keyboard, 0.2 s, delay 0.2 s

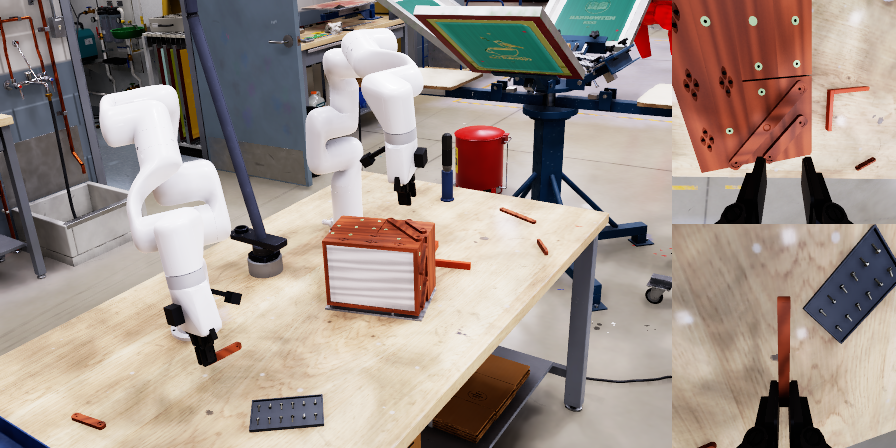R -316 776 1212, 13 98 -15, 68 -19 -71, 8. L 132 608 1611, 8 98 20, 40 -21 89, 30. Camera 907, -3 39 92, 100 7 0

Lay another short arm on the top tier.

R> d33 r19 w26 k2 q4 l2 x7 L> a3 r6 s3 i2 q8 l1
